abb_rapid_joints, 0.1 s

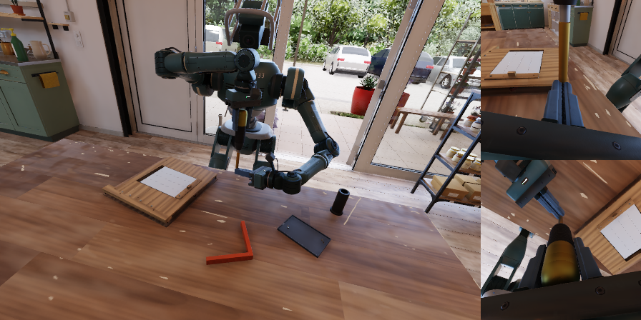R joints 105 5 -84 85 -76 99 37, 411 52 282, 0 -1 -100, 70 -71 1, 36. L joints 37 35 -47 82 -50 77 -102, 419 61 101, -31 -94 -17, -91 34 -22, 2. Torso joints 342. Base. Camera 1106 177 563, -85 -14 -51, -21 97 8
T_ROB_R: MoveAbsJ [105.0,4.9,-83.6,84.8,-76.0,99.3,37.2], vmax, fine, tool0;
T_ROB_R: g_MoveTo 35.8;
T_ROB_L: MoveAbsJ [37.1,35.5,-47.5,82.1,-50.4,77.4,-102.0], vmax, fine, tool0;
T_ROB_L: g_MoveTo 1.7;
Set_torso [341.8];
Set_base [0.0,0.0,0.0];

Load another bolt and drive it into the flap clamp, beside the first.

T_ROB_R: MoveAbsJ [104.8,5.0,-83.6,84.7,-75.8,99.3,37.2], vmax, fine, tool0;
T_ROB_R: g_MoveTo 0.3;
T_ROB_L: MoveAbsJ [38.5,35.4,-49.1,81.3,-49.3,78.2,-95.1], vmax, fine, tool0;
T_ROB_L: g_MoveTo 0.0;
